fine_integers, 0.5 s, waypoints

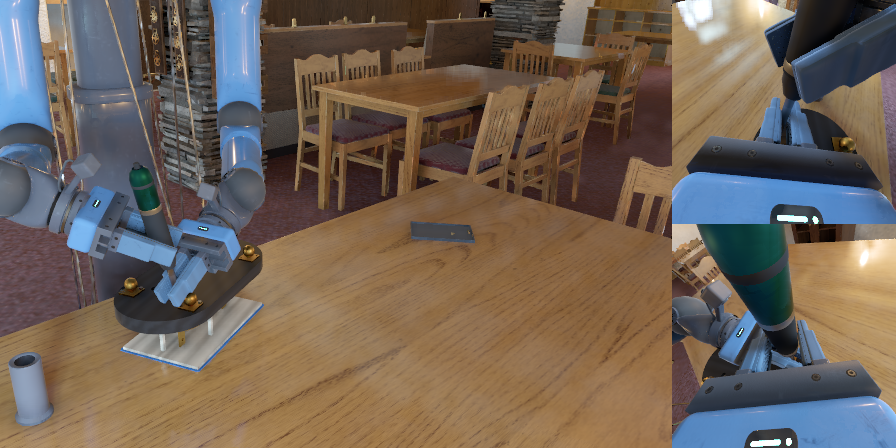R 530 -129 212, 45 80 -39, 83 -54 -16, 38. L 528 -131 135, 45 -78 -43, -86 -50 0, 14. Base. Camera 1292 -403 573, -74 55 -38, 58 81 3
52998,-12863,21168,-19799,-9392,-11782,3770,52813,-13108,13527,19816,-11423,12467,1352,0,0,0

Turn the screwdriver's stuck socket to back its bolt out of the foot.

52977,-12875,21133,-19800,-9406,-11775,3703,53215,-13305,13423,19816,-11379,12484,46,1,8,1
